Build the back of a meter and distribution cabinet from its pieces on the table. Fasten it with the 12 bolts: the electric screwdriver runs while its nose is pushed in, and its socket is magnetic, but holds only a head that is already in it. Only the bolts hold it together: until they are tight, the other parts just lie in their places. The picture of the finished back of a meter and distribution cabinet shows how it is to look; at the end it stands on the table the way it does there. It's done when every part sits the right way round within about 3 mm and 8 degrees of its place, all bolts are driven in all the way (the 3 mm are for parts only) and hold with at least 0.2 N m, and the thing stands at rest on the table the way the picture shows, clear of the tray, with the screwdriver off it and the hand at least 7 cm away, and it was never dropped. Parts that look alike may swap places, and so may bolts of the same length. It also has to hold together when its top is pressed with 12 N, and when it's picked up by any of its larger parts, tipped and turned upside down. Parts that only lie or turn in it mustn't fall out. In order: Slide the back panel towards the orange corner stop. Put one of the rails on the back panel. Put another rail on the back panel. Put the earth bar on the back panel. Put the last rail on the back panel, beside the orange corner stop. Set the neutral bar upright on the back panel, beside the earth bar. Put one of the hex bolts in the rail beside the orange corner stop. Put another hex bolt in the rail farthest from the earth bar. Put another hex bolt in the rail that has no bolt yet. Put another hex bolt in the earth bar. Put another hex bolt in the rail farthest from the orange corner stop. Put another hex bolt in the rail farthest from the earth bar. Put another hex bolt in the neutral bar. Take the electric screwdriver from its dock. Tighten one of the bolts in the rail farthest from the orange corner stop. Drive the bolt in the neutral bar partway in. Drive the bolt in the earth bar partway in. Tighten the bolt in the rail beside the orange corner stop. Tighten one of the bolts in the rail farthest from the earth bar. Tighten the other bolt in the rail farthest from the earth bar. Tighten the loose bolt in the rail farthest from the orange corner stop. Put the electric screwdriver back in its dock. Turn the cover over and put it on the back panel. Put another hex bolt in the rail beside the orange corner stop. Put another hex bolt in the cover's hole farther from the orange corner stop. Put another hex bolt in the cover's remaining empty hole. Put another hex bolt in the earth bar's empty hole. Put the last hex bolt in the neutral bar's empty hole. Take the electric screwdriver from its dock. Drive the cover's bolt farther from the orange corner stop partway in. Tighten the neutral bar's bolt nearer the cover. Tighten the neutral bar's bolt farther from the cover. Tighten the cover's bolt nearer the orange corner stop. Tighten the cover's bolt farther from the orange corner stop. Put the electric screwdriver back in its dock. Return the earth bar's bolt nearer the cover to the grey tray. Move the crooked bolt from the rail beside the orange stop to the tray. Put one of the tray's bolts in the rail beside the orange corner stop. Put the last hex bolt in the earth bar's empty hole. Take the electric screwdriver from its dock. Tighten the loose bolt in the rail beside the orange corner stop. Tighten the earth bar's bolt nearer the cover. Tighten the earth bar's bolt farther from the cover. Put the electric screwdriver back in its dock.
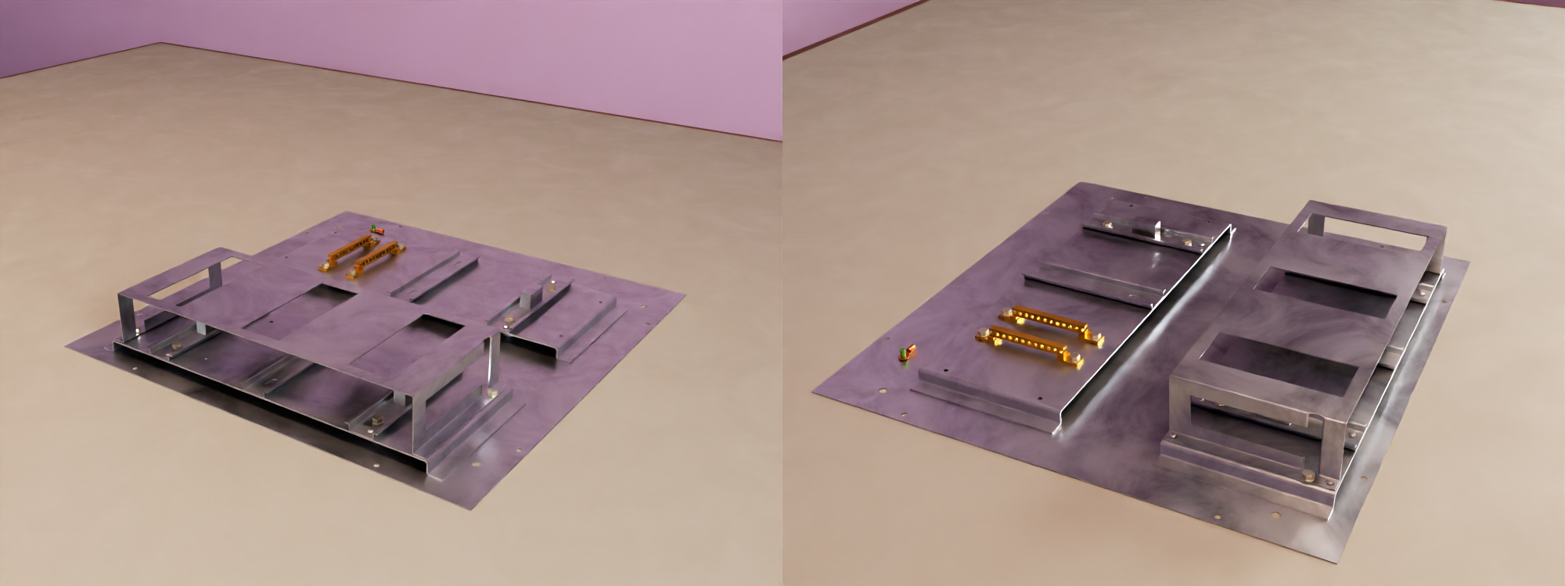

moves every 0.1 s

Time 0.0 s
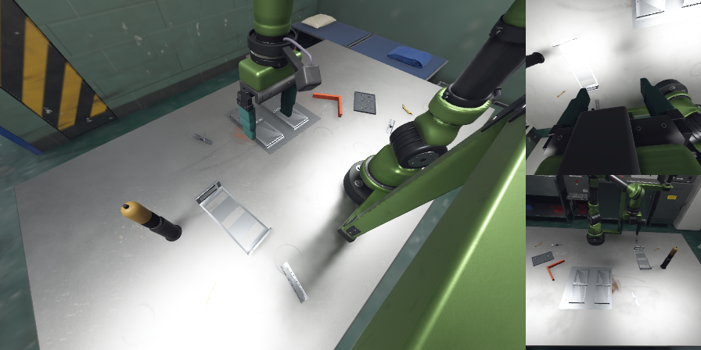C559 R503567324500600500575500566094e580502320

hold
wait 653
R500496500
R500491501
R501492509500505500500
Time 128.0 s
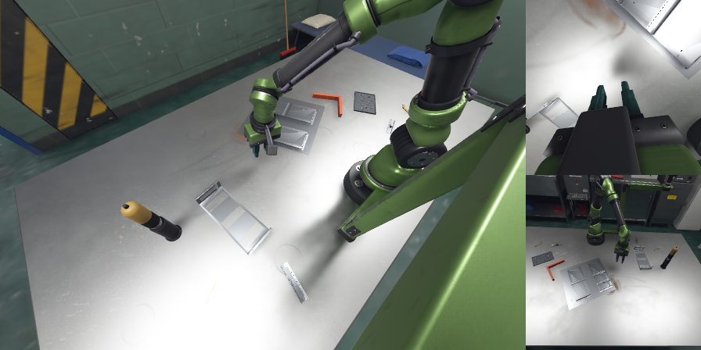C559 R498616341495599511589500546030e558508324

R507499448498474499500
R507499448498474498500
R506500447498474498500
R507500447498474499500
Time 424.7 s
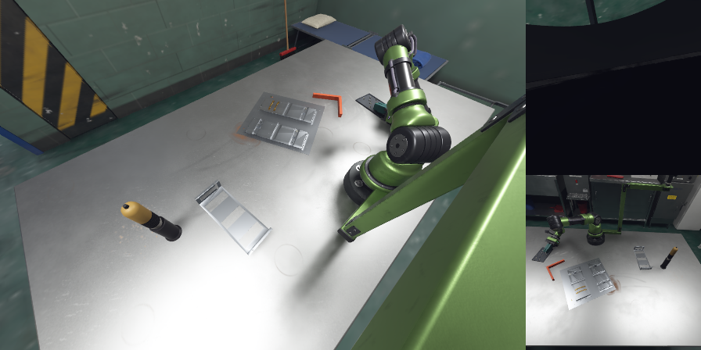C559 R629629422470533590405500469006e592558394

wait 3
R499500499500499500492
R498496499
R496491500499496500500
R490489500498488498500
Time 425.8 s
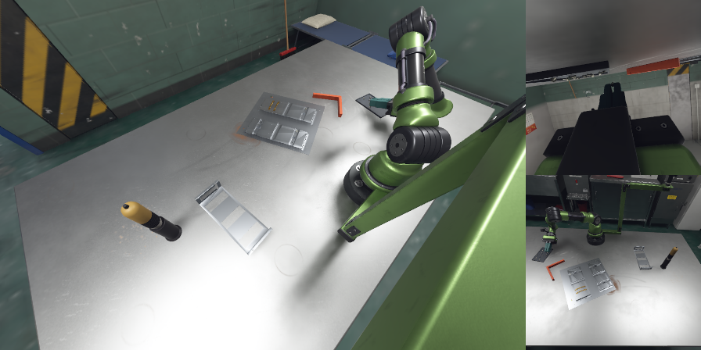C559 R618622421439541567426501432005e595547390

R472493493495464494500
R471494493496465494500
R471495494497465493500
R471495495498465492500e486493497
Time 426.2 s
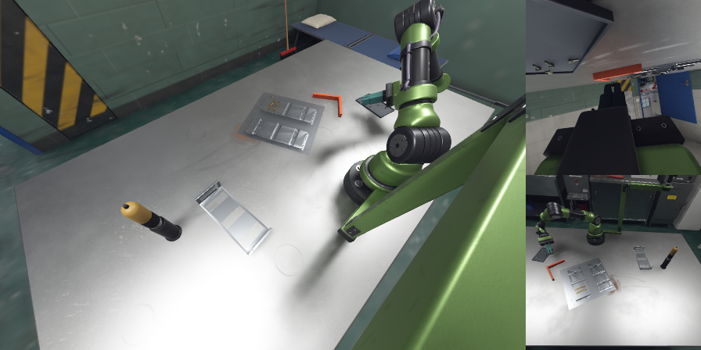C559 R606620418418552524472501404005e593542388

R472495495499465492500
R472496495500465493500
R471497496501465493500
R471497495502465493500e476497496
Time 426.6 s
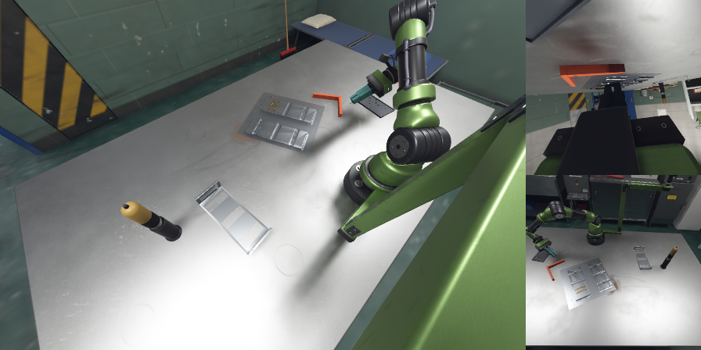C559 R595618416422561485520501402005e586539386

R472497494504465493500
R471496494504465493500
R471496495505465494500
R472498495506465495500
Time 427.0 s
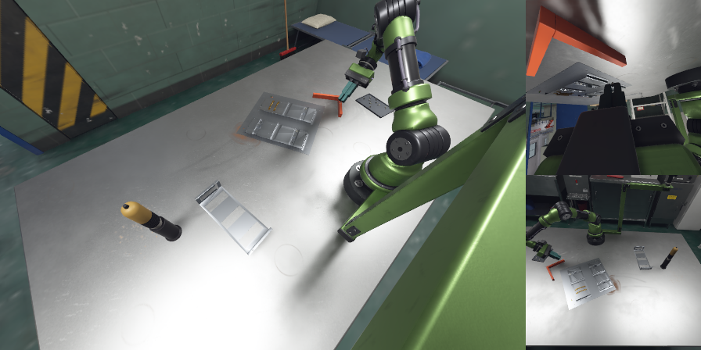C559 R580616413452572449573501432005e574537383

R473499494506466496500
R473500493507466497500e470495486
R472500494508465497500
R472500494508465498500
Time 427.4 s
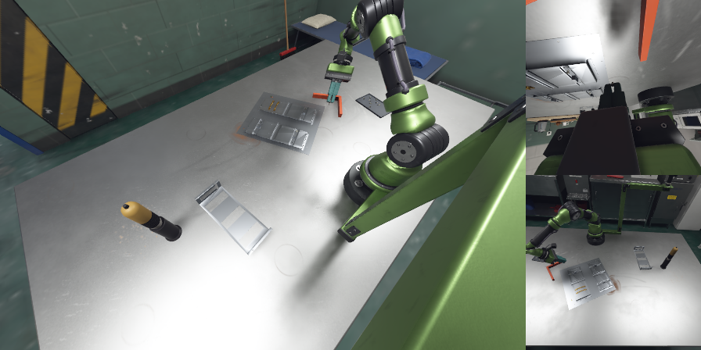C559 R568616411487580441598501479005e562535377

R472500495507465500500
R472501496507466501500
R472501496508466501500
R472501495508465503500
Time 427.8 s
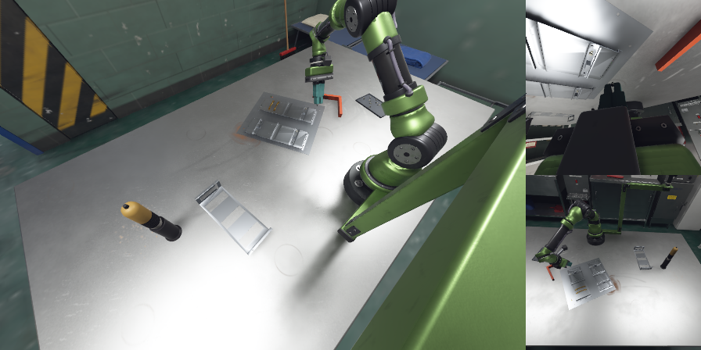C559 R555616409516586452595501533005e552531368

R472501495507465504500
R471501495506465505500e487490476
R471500496506465505500
R471501496505466506500
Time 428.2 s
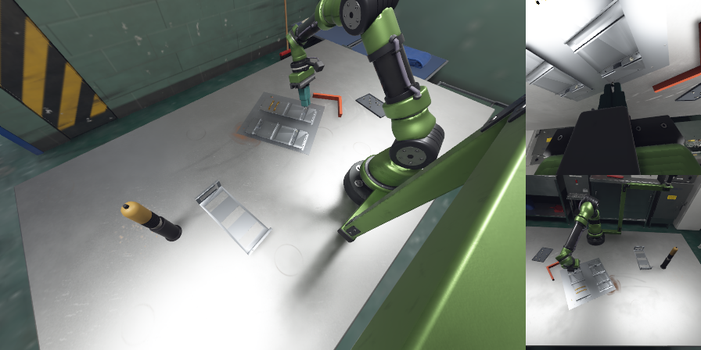C559 R543617407530592474563501577005e547526357

R472502495504466507500
R472502495503465507500
R471502495502465508500
R471502495501466508500
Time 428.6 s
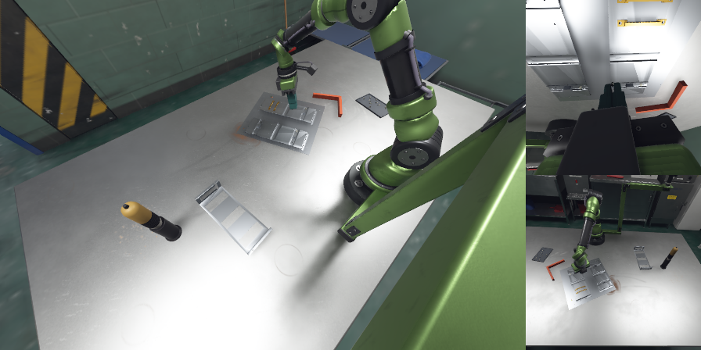C559 R530618404528596495514501599005e547521350

R471503495500466508500
R471504495499465508500
R472504495498465508500
R472504495497465508500
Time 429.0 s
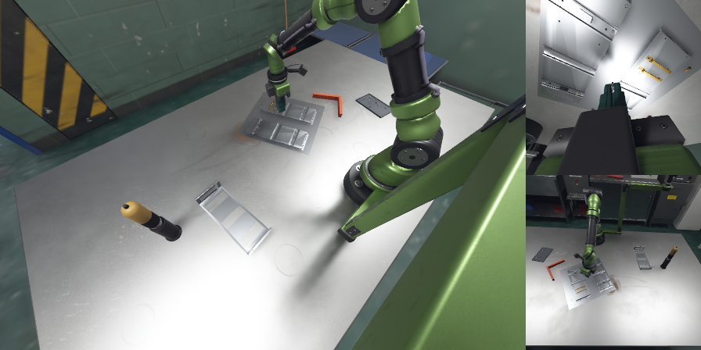C559 R517619402516599506461501592005e549519349

R472505496496465507500
R472506496495466506500
R473507496494467505500
R477507496495471505500
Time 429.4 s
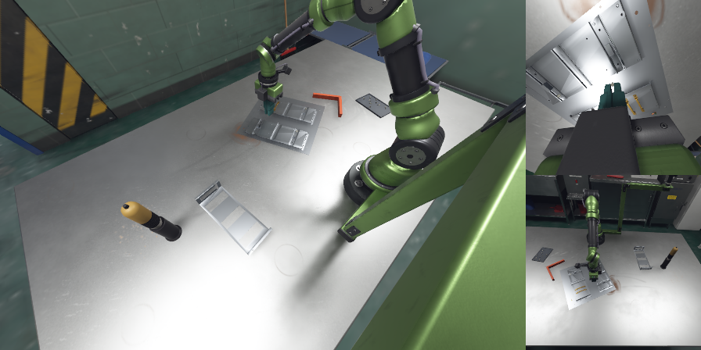C559 R505622400504600503420501560005e550522354

R482508497496477504500
R488509498497485502500
R495509498499493501500e495506503
R498506499500498501500
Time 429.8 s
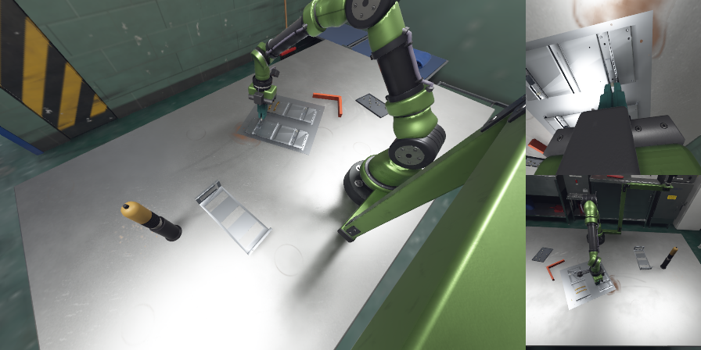C559 R499626399500600499408500538005e549525358

hold
R500500500500500500500
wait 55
R500501500
R500503500
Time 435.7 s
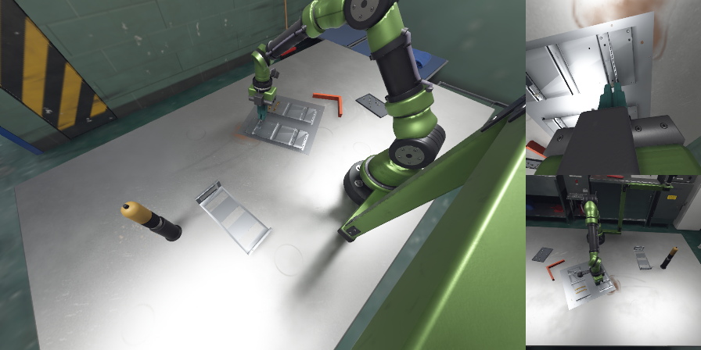C559 R499626399499600499407500538005e548525358

R500505499
R499504499
R499503500
R500502500500499500500
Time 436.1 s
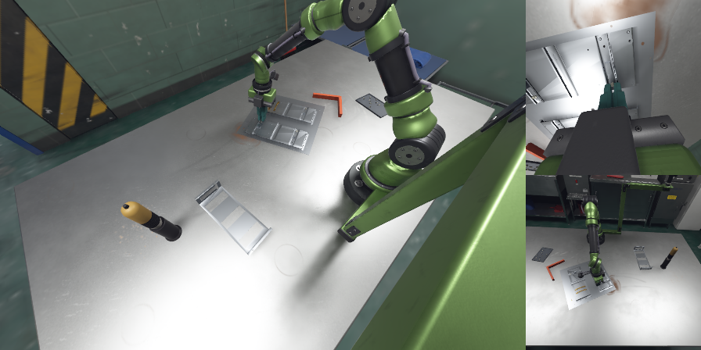C559 R499628399499600499407500538005e548526358

hold
hold
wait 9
R500502500
hold
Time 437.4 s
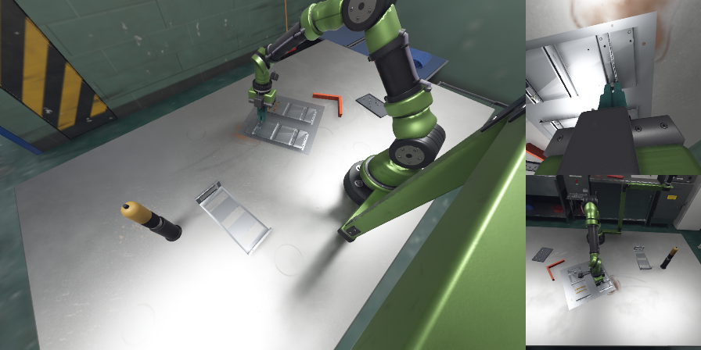C559 R499629399499600499407500537005e548526358

R500502500
hold
hold
R500502500
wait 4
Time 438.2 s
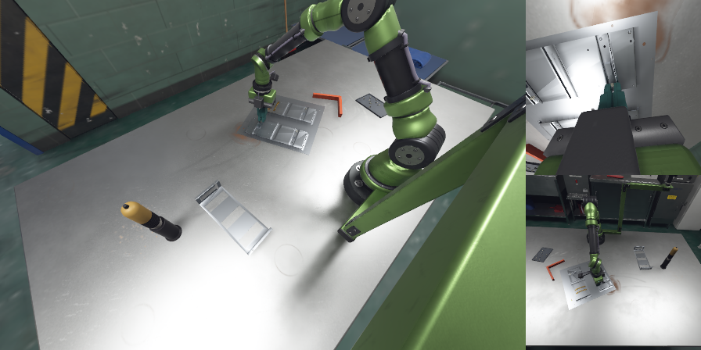C559 R499629399499600499407500537005e548526359

hold
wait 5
R499502499
hold
R500502499
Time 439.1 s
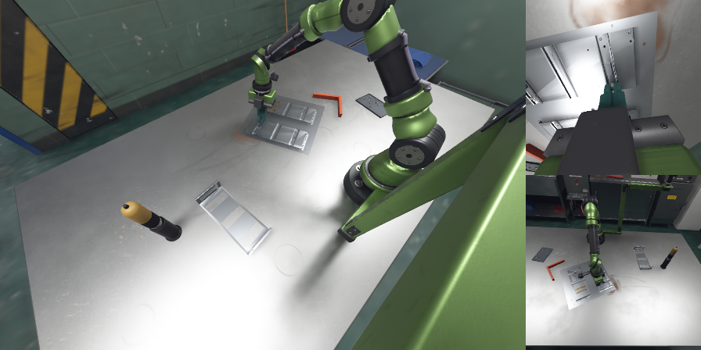C559 R499629399500600499407500537005e547526358

hold
R501501500
hold
R500501500
hold
R499501500
hold
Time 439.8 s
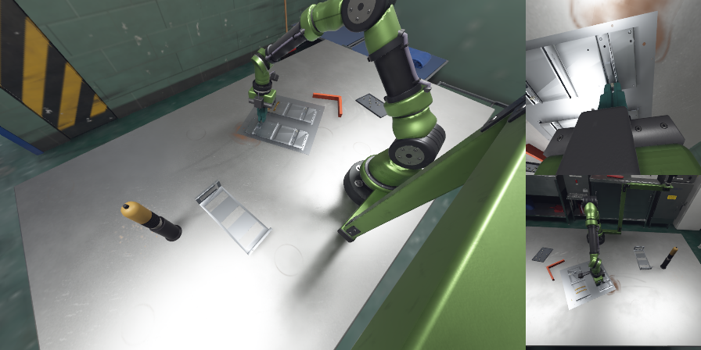C559 R499629399500600499407500537005e548526359

R500501500
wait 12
R500501499
R500501498
hold
hold
hold
hold
hold
hold
hold
hold
hold
hold
R500501499
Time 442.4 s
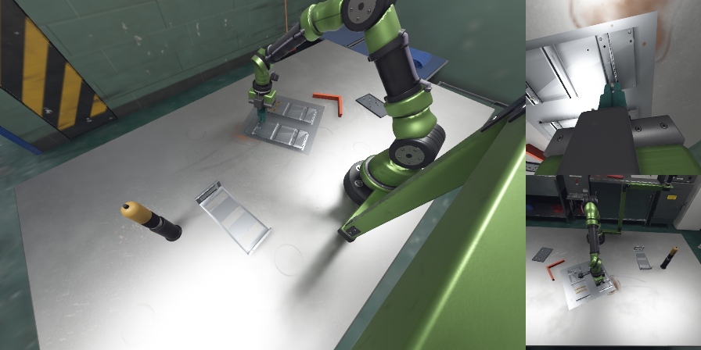C559 R499629399499600500407500537005e548526358

R500501500
hold
hold
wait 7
R500501500500501500514
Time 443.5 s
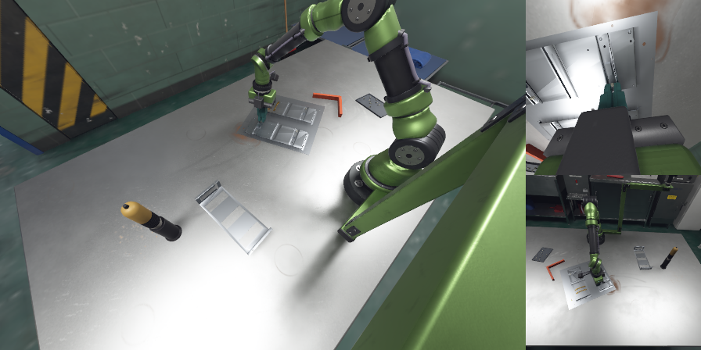C559 R499629399499600499407500537005e548526359

R500501500500501500511
hold
hold
hold
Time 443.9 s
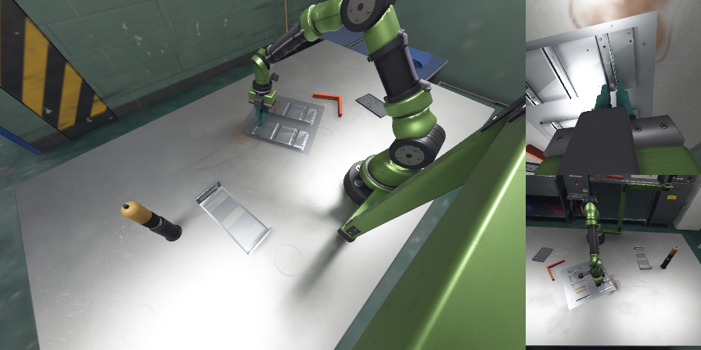C559 R499629399499600499407500538016e548526359

R500500500
R500499500
R500498500
R500497500
R500495500
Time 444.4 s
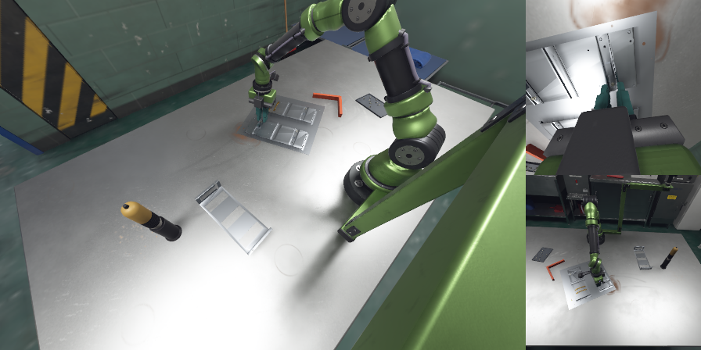C559 R499628399499600499407500538016e548526358

R500495500500500500510
R500496501
R500497501
hold
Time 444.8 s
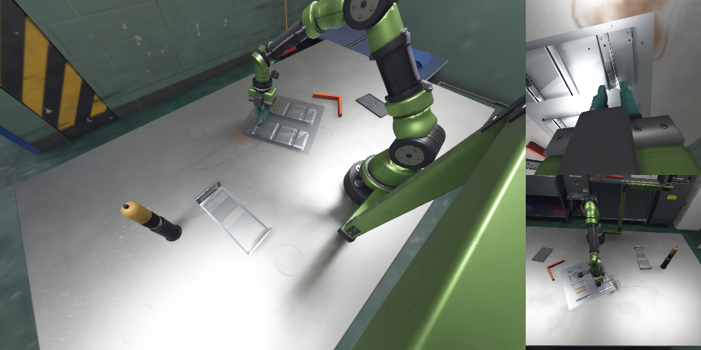C559 R499627399499600499407500538026e548525358

hold
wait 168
R501498500
R503494501501501499500
R510491503502503498500
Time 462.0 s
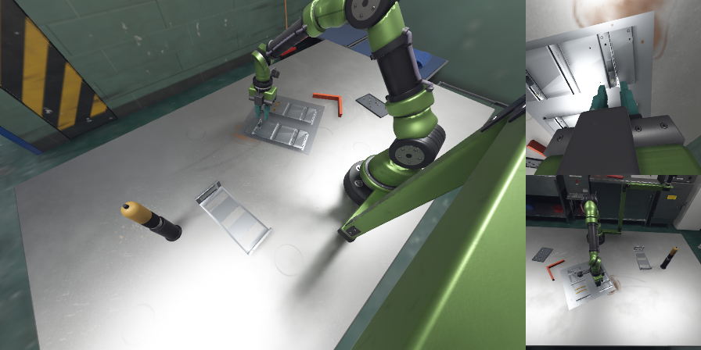C559 R499625399500600500408500538026e549525357

R522490506505508497500
R535490509508513495500
R545488511510516494500
R552488513511518492500
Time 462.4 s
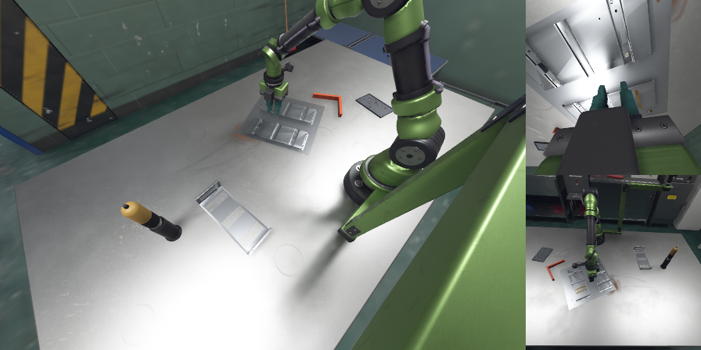C559 R514620403507599510416501554026e553518351

R555489514511520491500
R556491514511520490500
R557494514511520488500
R557496513510521487500e494501494
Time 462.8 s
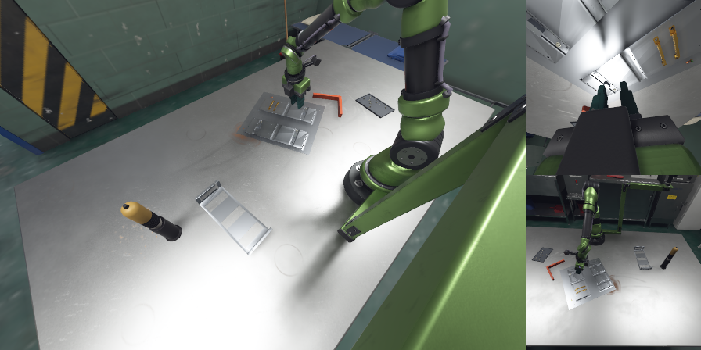C559 R539617409527594522436500577026e556514346

R558498513508521487500
R558499514507520486500
R558499516506520486500
R557499516506520486500
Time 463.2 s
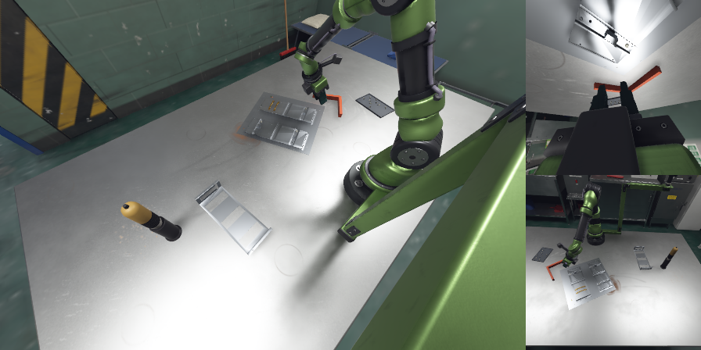C559 R564616415551584519464501593026e553517348

R557502514504520485500
R556503513503520485500
R554503513502520485500
R553504513501519485500
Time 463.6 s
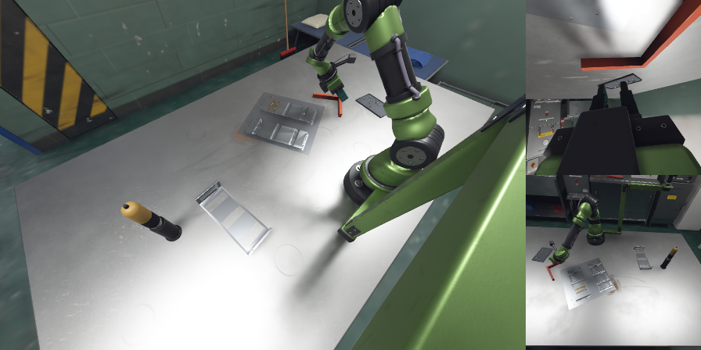C559 R589617422573569503495501600026e548527360

R553507513500519486500
R552509513499519486500e502544539
R551510512498518486500
R547511511497516488500
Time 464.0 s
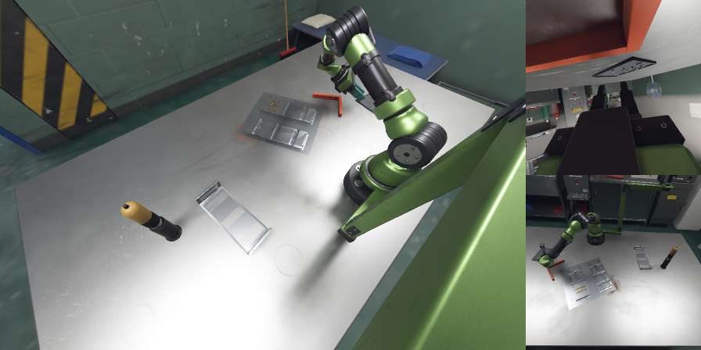C559 R613620427583551479524500597026e549546377

R540510509497514490500
R529510506498510492500
R516512503499505496500
R507510501500502498500
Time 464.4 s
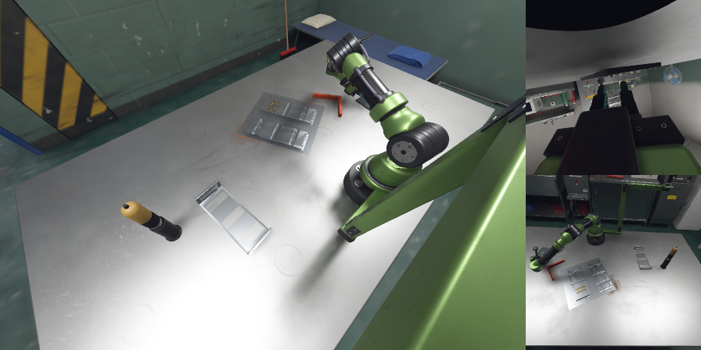C559 R626625430584540464540500592026e557561388

R502506500
hold
R500500500
hold
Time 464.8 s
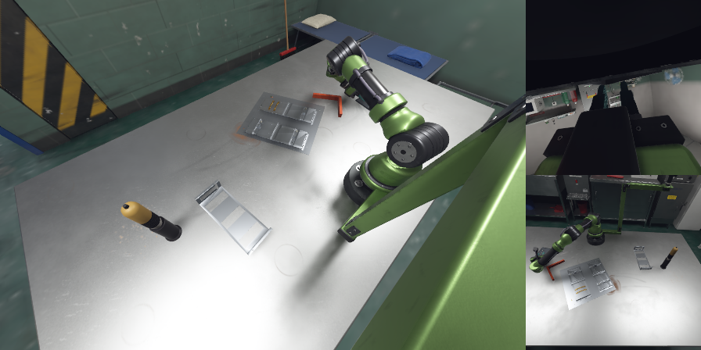C559 R627627430584540463540499592026e558563388

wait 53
R500500500500500500492
hold
R500501500500499500500
R501503500
R501504499499499500500
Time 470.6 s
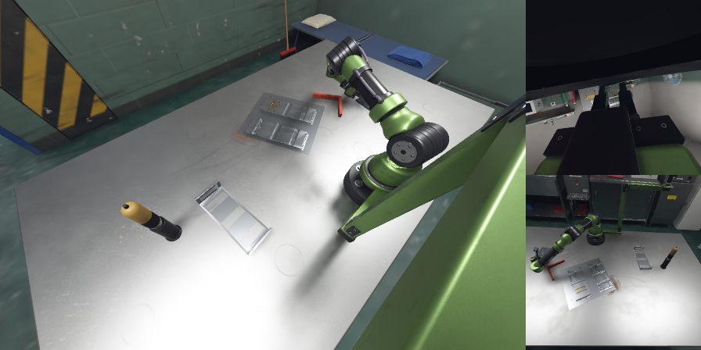C559 R627627430584540464539499592018e557563388

R500505499499499500492
R500505500
R500503500
hold
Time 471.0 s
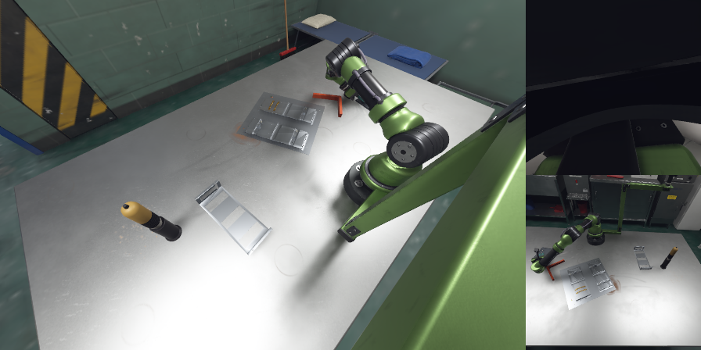C559 R627629430585539465538500592010e557564388

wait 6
R500501500500500501497
hold
hold
hold
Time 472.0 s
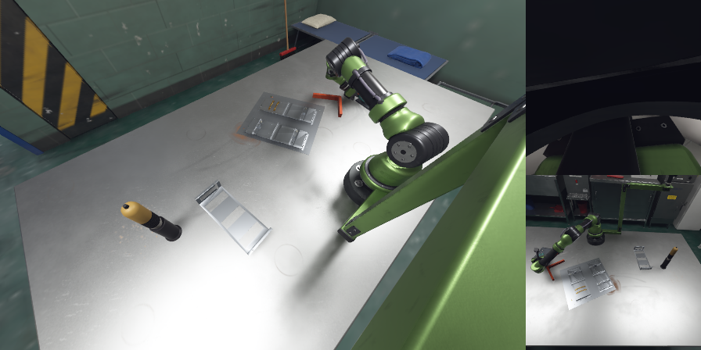C559 R627629430585540465538500592007e557563388

hold
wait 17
R499499500500500500497
R498494500
R493489500501497502500
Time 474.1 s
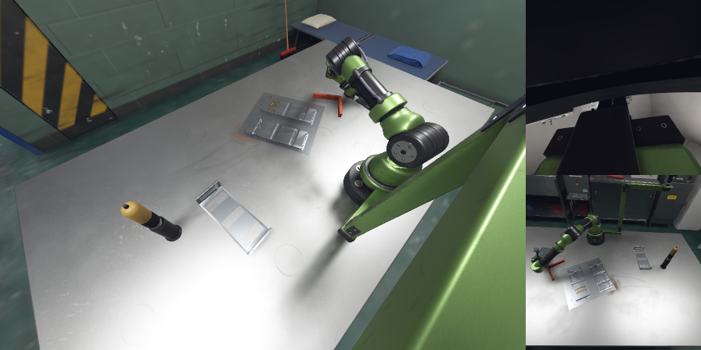C559 R626627430585540465538500593006e557563388

R484488499502493506500
R473487499503489510500
R463486501503484514500
R455487502503481516500
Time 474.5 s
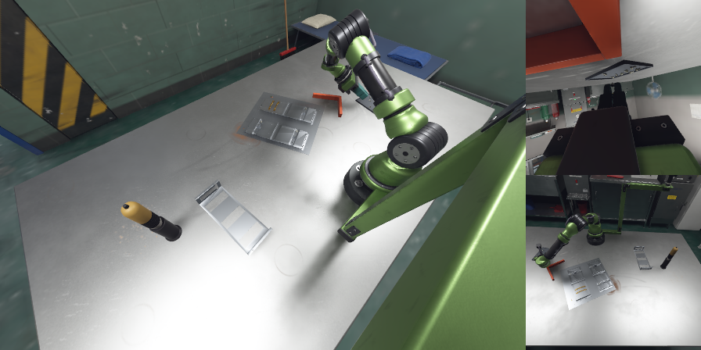C559 R613621430581556485518501598006e552547379

R450488502502480518500
R447490503501478519500
R445492503500477520500
R445495502498477520500
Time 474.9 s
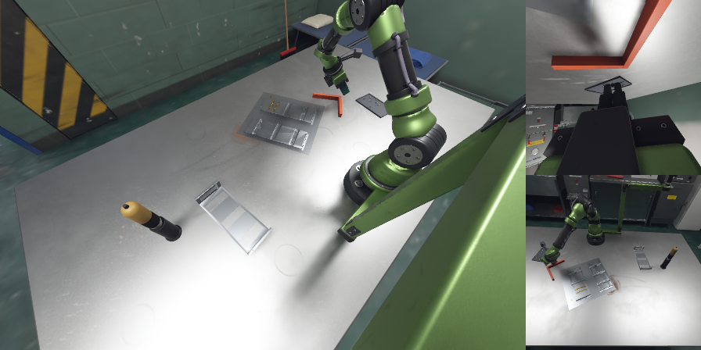C559 R589617431562578511483500599006e553527364

R445498502495477520500
R445500502494477520500
R445501502492476520500
R444502501490476519500
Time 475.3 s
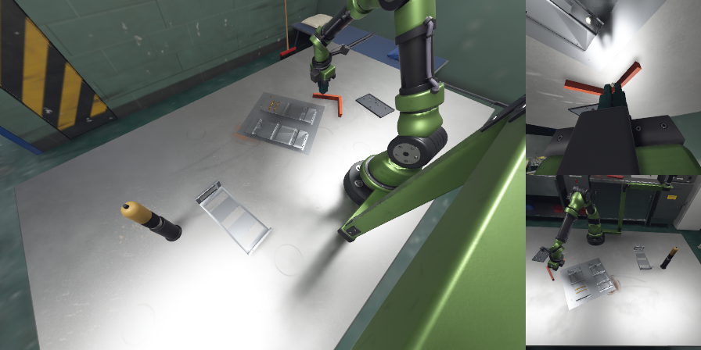C559 R564617432530594518449500586006e562518360

R444503502489476518500
R444505502487477517500
R445508501486477515500
R447510501486478513500
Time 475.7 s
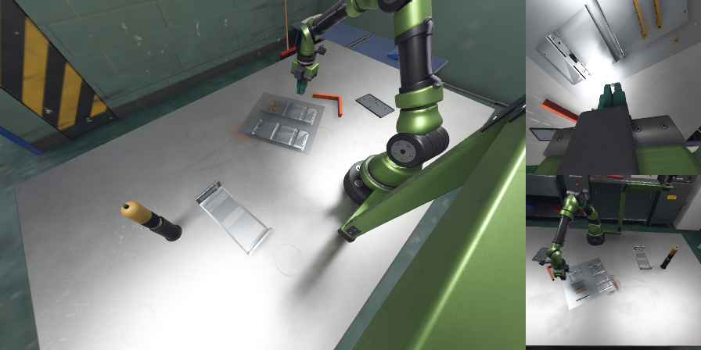C559 R539620432503600505422499562006e566522367

R450512502485479512500
R457512502486482510500
R466511501489486507500
R476511500492490505500
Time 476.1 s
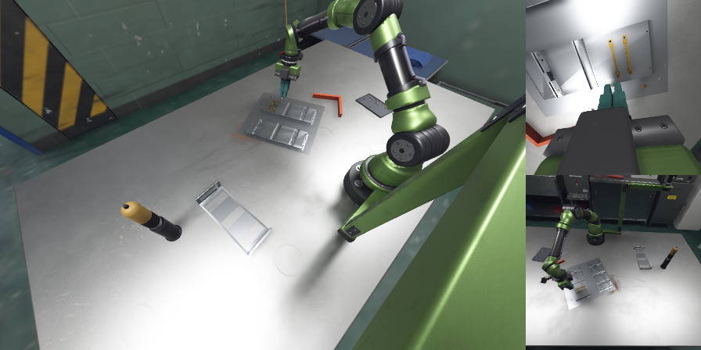C559 R521624433491598485409498541006e563536379

R487511500496494503500
R495509500
R499504500500500501500
R500501500
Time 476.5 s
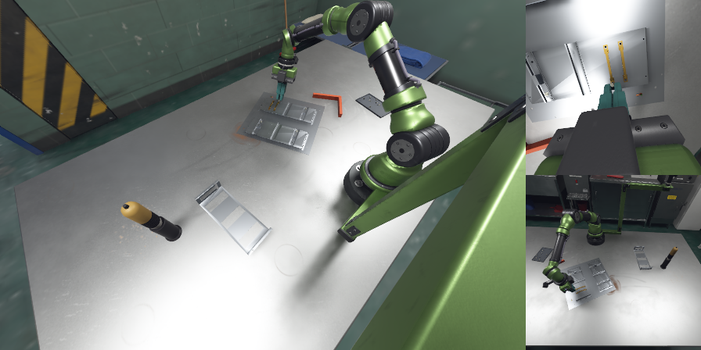C559 R519627433489598482407497537006e562541381

hold
hold
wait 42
R500502501
R500504501
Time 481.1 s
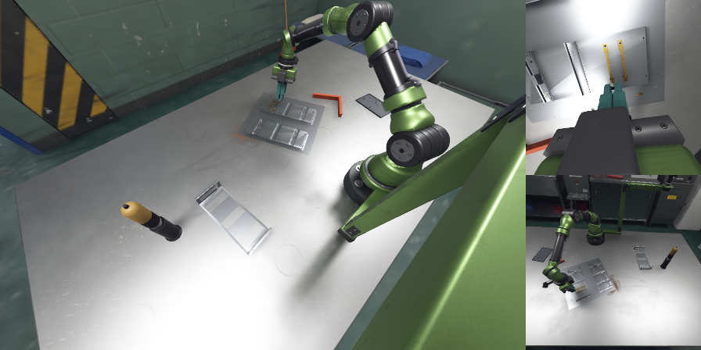C559 R519628433489598482407497538006e562541382

R500504500
R500503500
hold
hold
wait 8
